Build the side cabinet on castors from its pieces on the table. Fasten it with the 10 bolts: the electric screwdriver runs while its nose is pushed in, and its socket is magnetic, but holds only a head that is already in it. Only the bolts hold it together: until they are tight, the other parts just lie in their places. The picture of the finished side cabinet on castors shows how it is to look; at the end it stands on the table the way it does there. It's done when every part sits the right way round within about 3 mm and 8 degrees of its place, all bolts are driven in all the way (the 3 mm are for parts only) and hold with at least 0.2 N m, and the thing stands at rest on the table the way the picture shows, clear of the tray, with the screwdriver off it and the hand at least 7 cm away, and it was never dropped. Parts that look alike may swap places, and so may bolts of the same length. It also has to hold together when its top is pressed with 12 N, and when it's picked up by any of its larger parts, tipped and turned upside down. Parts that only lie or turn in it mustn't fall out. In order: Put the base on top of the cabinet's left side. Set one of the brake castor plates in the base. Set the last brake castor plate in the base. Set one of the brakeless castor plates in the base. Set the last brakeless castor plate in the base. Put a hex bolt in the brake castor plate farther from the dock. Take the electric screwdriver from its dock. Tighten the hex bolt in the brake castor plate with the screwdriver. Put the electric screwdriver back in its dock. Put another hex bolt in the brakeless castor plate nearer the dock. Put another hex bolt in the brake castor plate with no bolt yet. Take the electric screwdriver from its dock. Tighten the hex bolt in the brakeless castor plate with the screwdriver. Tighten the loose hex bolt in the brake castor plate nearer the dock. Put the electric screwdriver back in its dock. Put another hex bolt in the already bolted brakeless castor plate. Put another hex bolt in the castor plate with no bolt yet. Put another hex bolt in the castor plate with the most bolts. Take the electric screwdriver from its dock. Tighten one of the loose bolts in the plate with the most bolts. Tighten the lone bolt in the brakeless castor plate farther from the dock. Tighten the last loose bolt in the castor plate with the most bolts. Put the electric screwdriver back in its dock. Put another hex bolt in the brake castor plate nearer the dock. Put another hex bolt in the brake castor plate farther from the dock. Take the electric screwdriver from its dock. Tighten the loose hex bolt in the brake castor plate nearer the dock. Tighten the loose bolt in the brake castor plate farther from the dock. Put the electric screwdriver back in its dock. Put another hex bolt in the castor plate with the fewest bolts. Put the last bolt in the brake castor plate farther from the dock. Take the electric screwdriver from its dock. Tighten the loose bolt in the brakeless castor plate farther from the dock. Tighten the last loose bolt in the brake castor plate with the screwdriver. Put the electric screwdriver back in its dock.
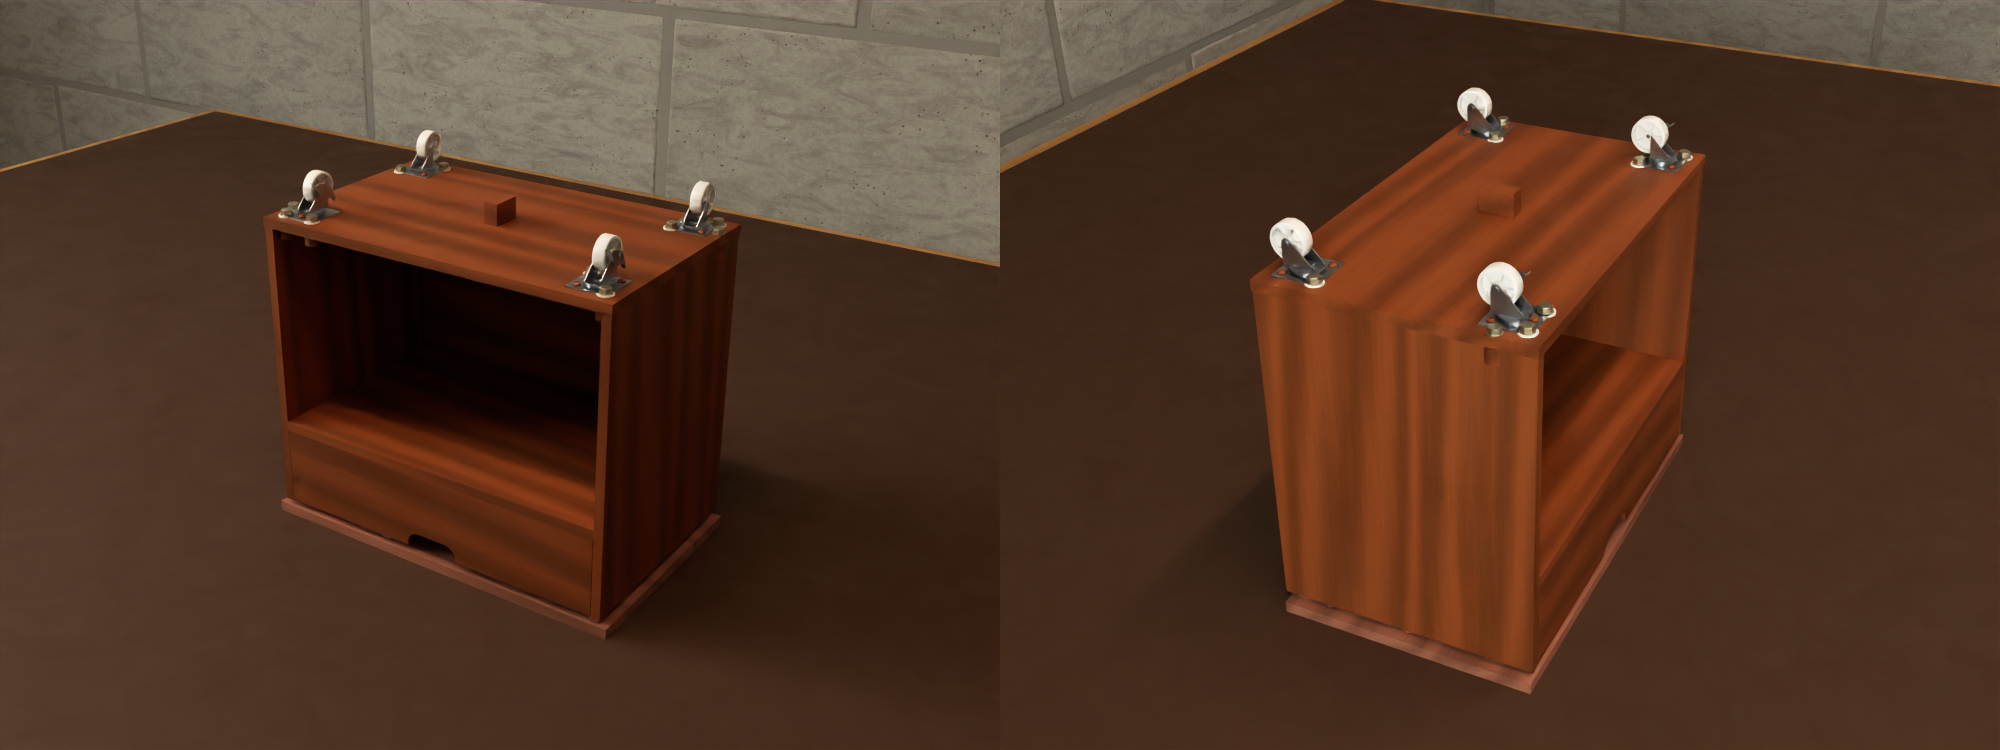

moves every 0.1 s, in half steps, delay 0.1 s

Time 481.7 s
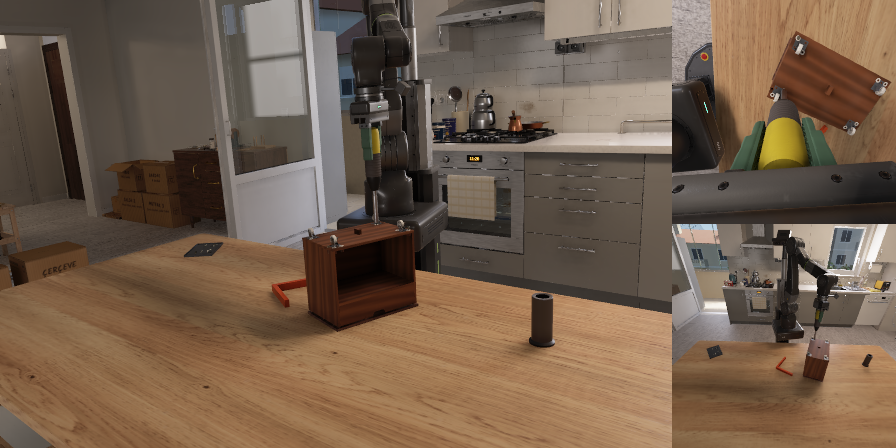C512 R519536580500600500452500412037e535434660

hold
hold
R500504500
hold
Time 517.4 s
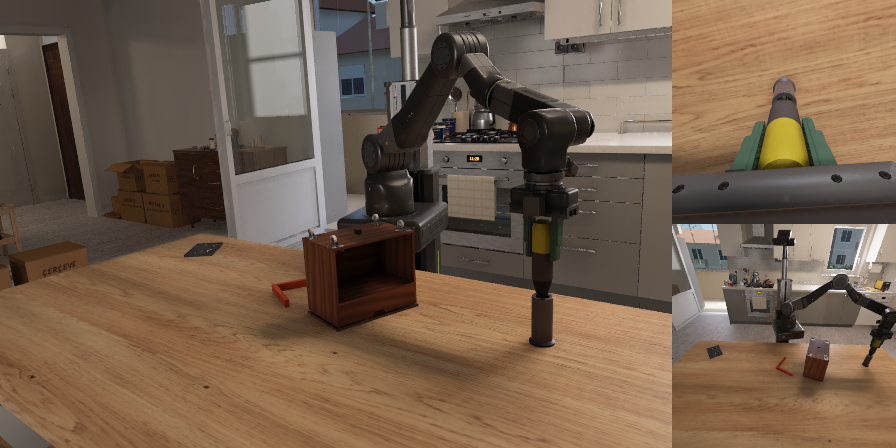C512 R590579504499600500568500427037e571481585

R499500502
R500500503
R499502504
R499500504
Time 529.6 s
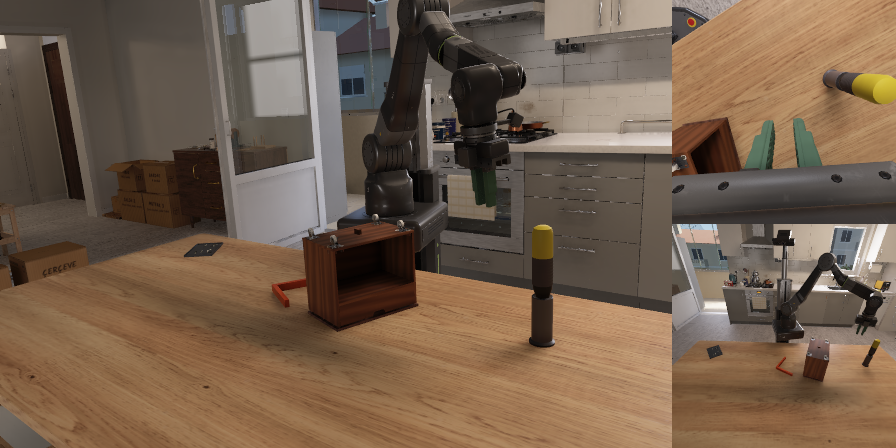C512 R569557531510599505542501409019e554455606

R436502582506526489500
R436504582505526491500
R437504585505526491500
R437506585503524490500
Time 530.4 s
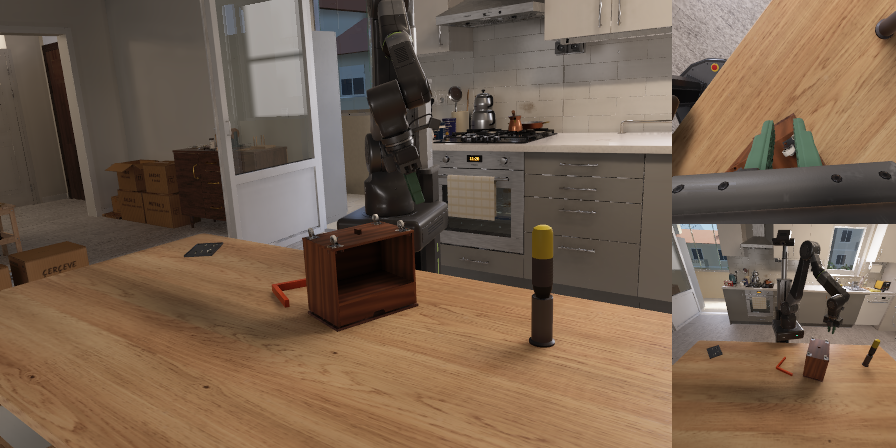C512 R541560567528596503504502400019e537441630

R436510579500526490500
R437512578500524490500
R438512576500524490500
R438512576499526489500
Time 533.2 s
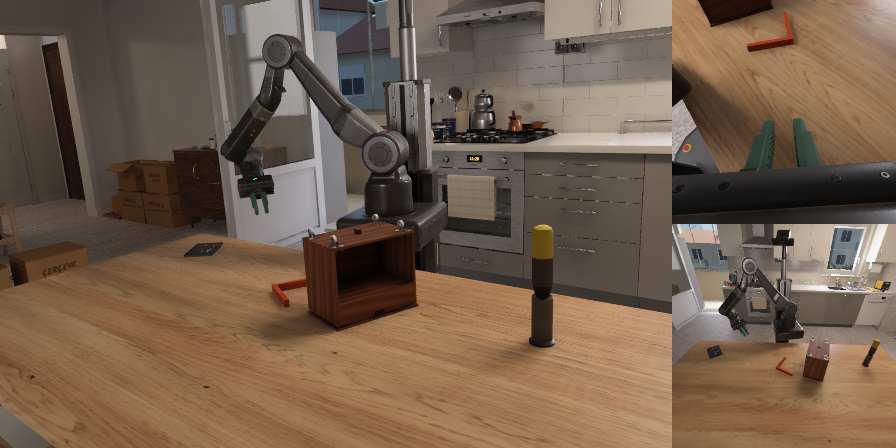C512 R436584683519565426403502477019e464465694

R428522570490526500500
R428522570490526500500
R428524570489526501500
R429526572490528503500
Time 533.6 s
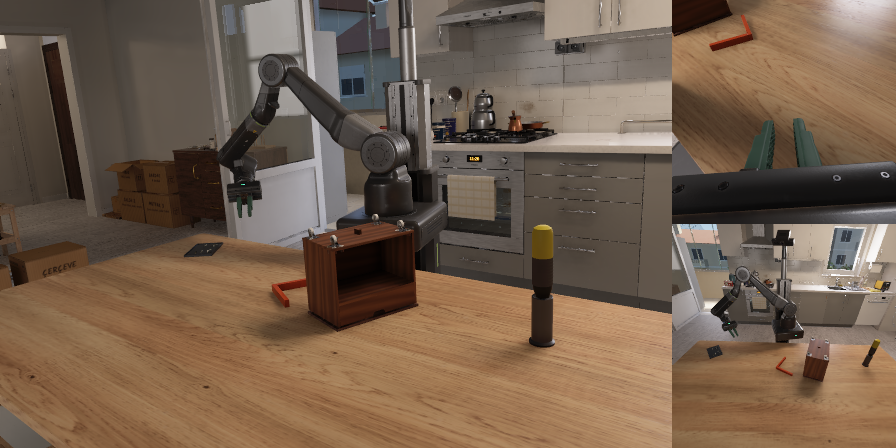C512 R419589699504558419400502496019e459477708

R429526572490528503500
R428528570490526503500
R426532569490526503500
R426536566489528504500
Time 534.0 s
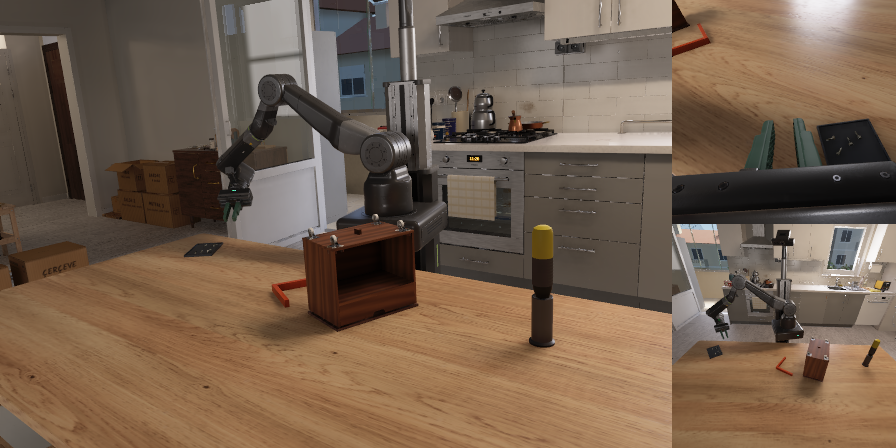C512 R403595715487552415401501516019e455492720

R425538564491528505500
R430542557492526504500
R435544548492524504500
R446546537494522505500
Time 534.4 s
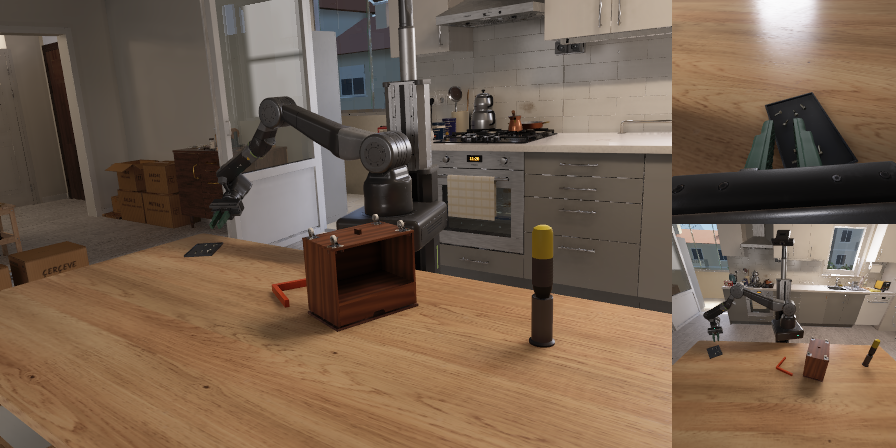C512 R388604729469544416406501534019e453510729

R460544522496518505500
R475536506498512503500
R487528497499506502500
R494516495
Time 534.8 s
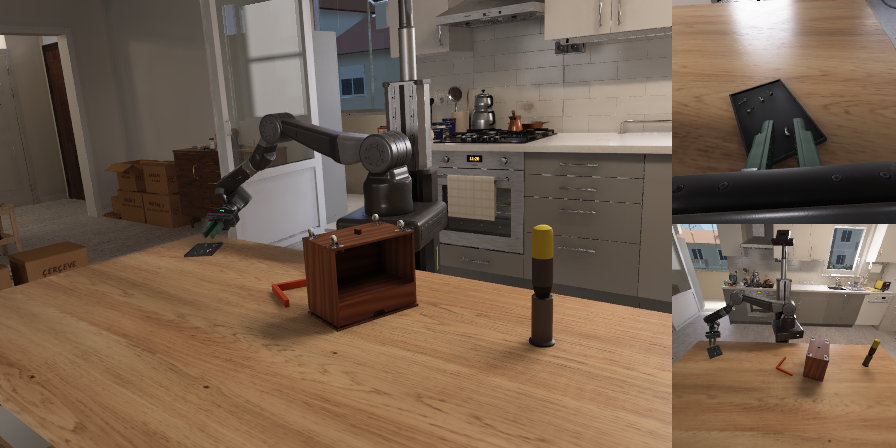C512 R380613734459541418410500544019e452523733

hold
R501500496
hold
hold
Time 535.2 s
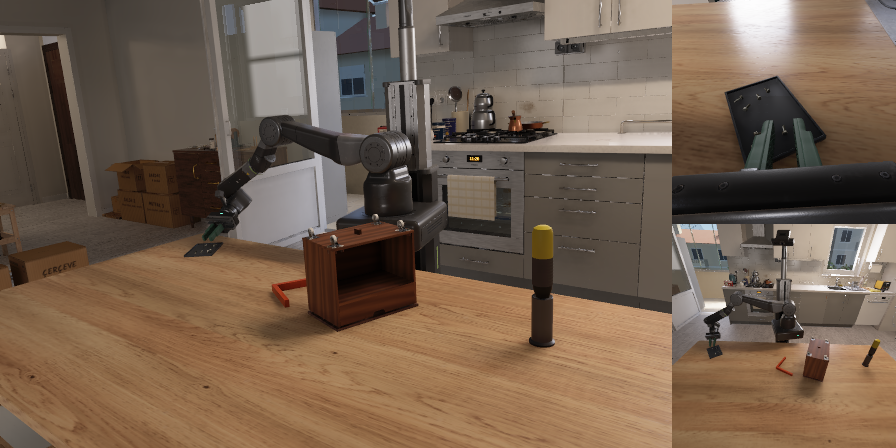C512 R379614734459541418411500545019e451525733

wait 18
R500500497500498500495
R499502489500494500500
R498504483500488500500
R498506486500490500505
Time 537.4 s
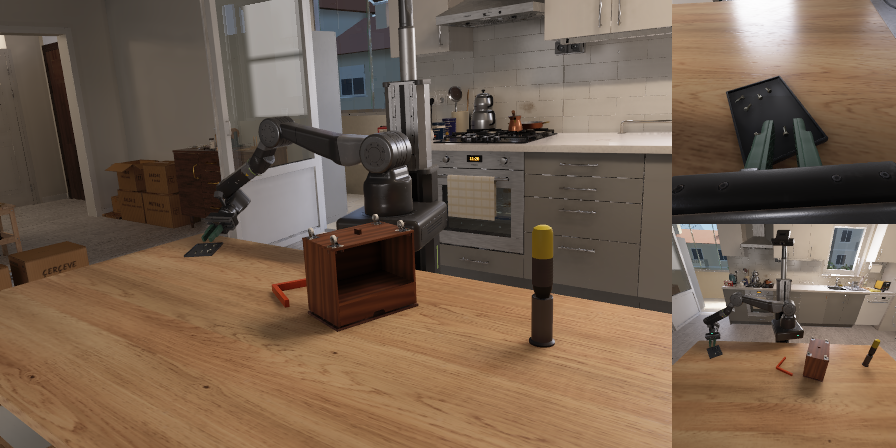C512 R379615732462541417409500542014e451526733

R499508492
R501508496
R501506498
R501504498
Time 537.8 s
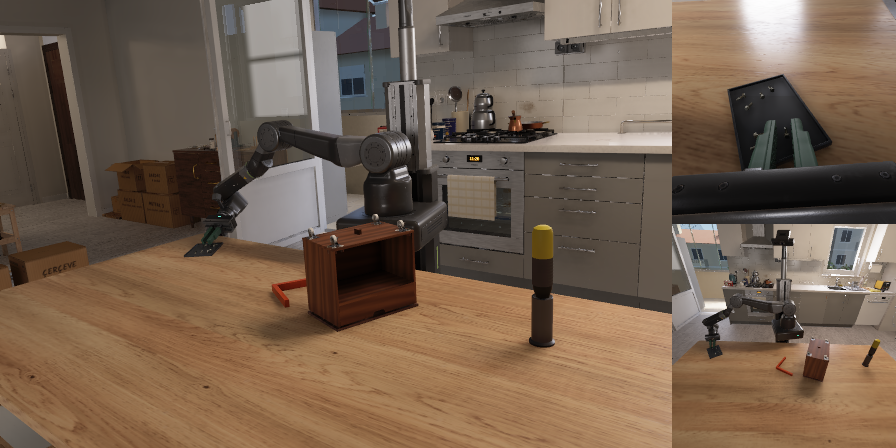C512 R379617731464540416408500539014e450529732

R501502498
hold
R500500497
R500502497
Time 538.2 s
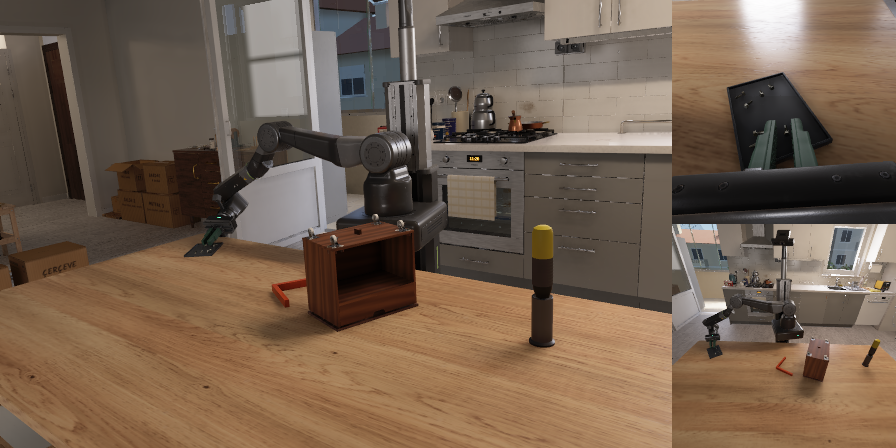C512 R379617731464540416408500539014e450530732

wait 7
R501498498
hold
R501498498502498501494
hold
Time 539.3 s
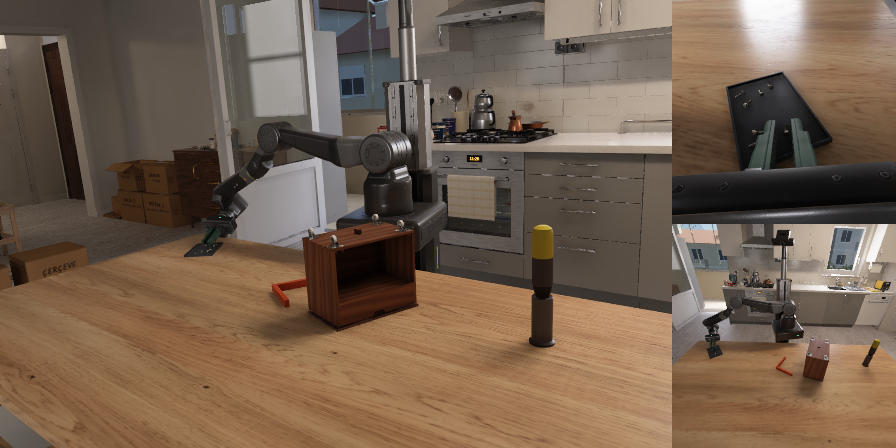C512 R379618731464540416408500539014e449530732

R501500498500500500500
hold
R501498498
hold
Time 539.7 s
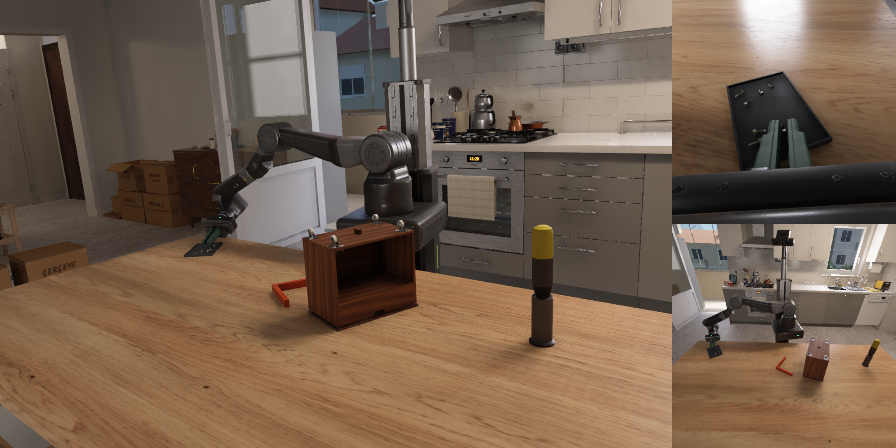C512 R379618731465540416408500538007e449530732

R500498497500500500493
hold
hold
hold
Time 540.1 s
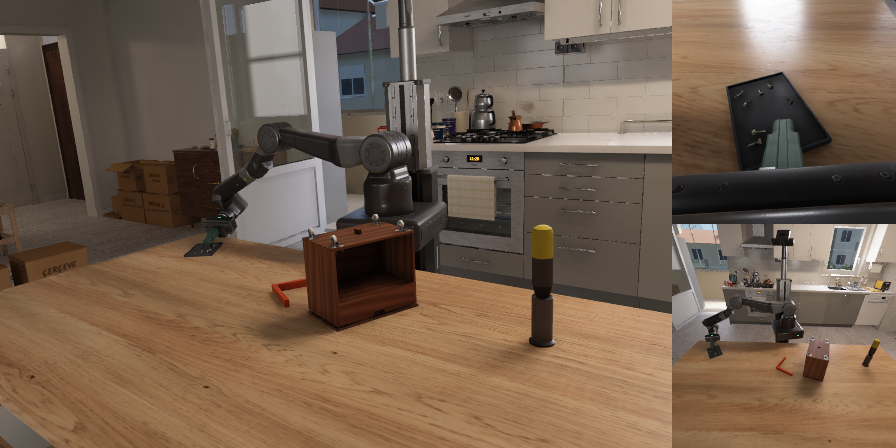C512 R379618731465540416408500538000e449530732

hold
hold
hold
hold
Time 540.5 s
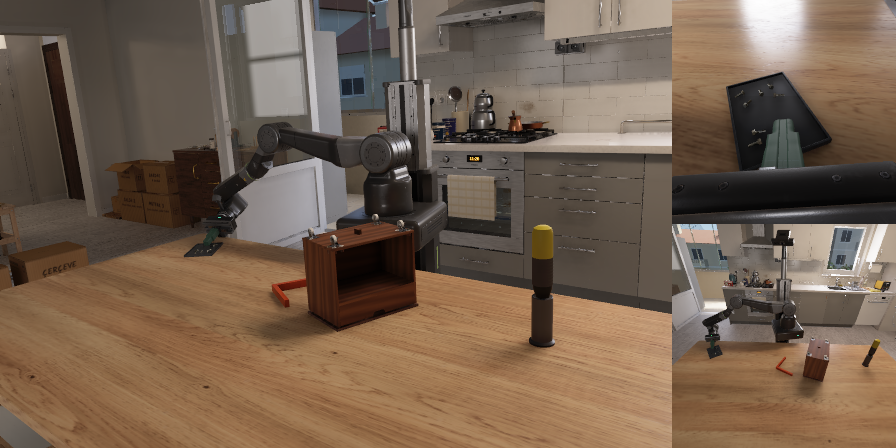C512 R379618731465540416408500538000e449530732

hold
R501498498500500500514
hold
hold
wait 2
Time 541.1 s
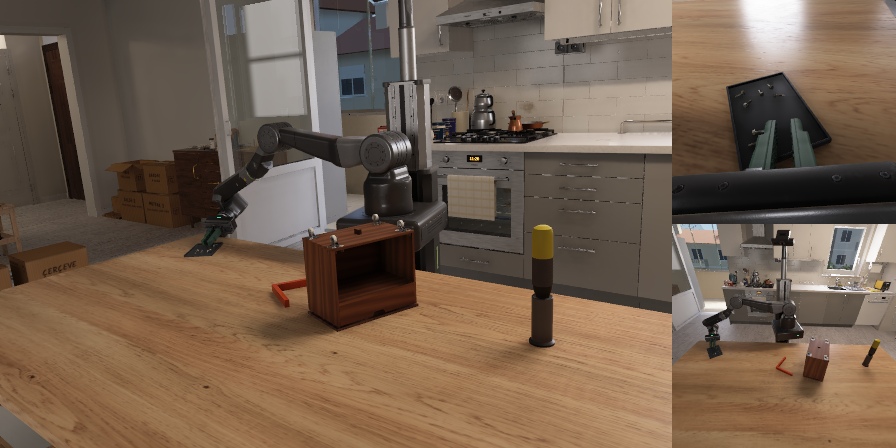C512 R379618731465540416408500538014e449531732

R503492500
R504484505
R504482508
R504486508
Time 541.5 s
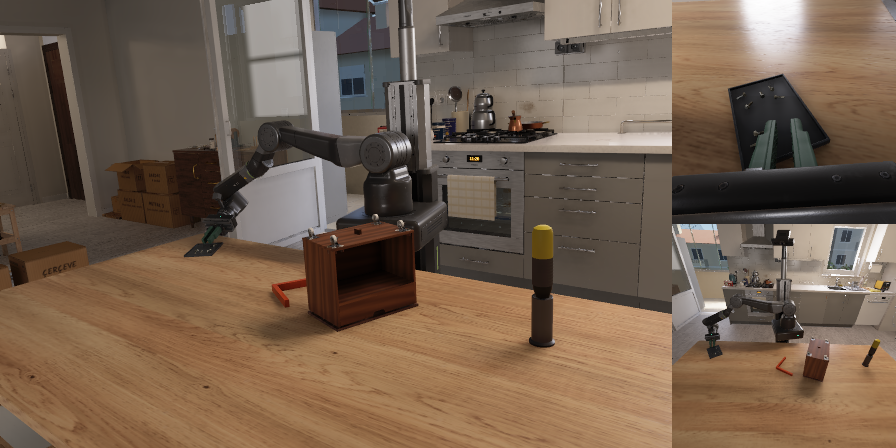C512 R379616732465540416408500539014e450529732

hold
R503498500
hold
hold
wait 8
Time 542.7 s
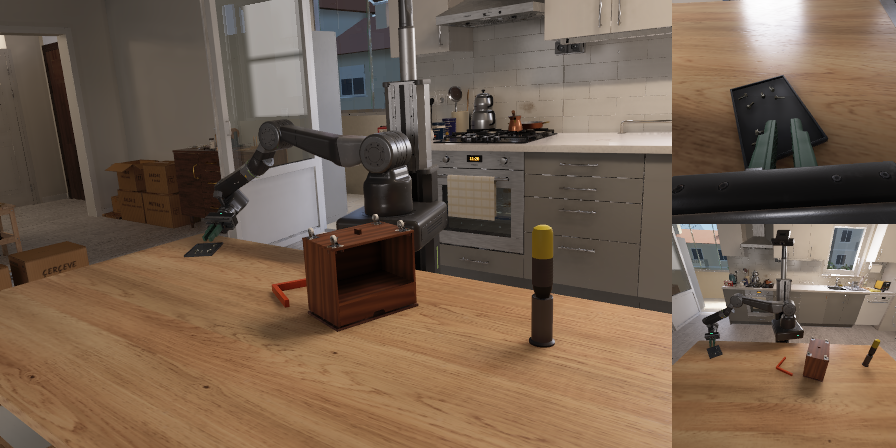C512 R380615733465540416408500538014e450529733

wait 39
R501494496502500501506
R506482489
R509474482499506502500
R510478475496516505500
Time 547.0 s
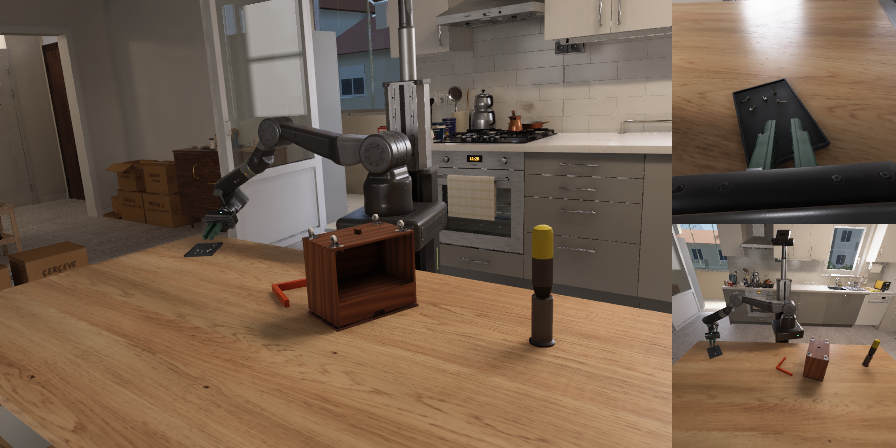C512 R380612732464540416408499539014e451526733

R510486470495524506500
R512490469495530506500
R513494467496534505500
R513498467499534502500
